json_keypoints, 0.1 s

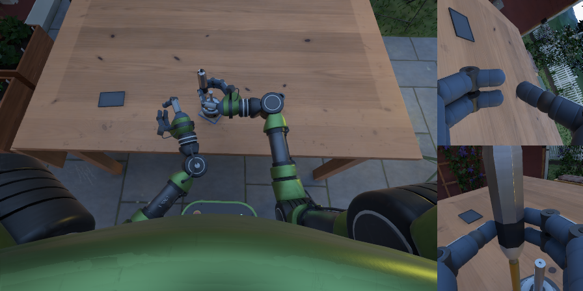R 537 65 215, 61 78 -11, 79 -62 1, 22, tips 0 -20 144, 12 19 145, -12 19 145. L 462 206 203, 72 66 -20, 54 -36 76, 11, tips 0 15 130, 12 -13 130, -12 -13 130. Base. Camera 89 2 825, 36 1 -93, 3 -100 0
{"right": {"points": [463.0, -29.3, 228.1, 520.2, 77.6, 215.3, 553.4, 51.5, 215.7], "thumb": [0.0, -19.9, 143.8], "index": [11.5, 19.4, 145.4], "middle": [-11.5, 19.5, 145.0]}, "left": {"points": [375.9, 126.7, 227.3, 470.6, 200.9, 214.5, 454.0, 211.8, 191.3], "thumb": [0.0, 14.5, 129.6], "index": [11.5, -13.1, 130.3], "middle": [-11.5, -13.1, 130.2]}, "base": [0.0, 0.0, 0.000]}

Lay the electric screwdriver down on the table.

{"right": {"points": [462.6, -30.0, 237.5, 525.7, 72.2, 225.0, 547.2, 55.3, 225.2], "thumb": [0.0, 4.0, 132.8], "index": [11.5, -1.0, 137.3], "middle": [-11.5, -0.9, 136.9]}, "left": {"points": [375.3, 126.6, 227.3, 470.0, 200.8, 214.5, 453.3, 211.7, 191.2], "thumb": [0.0, 14.5, 129.5], "index": [11.5, -13.0, 130.4], "middle": [-11.5, -13.2, 130.1]}, "base": [-0.2, 0.0, 0.000]}
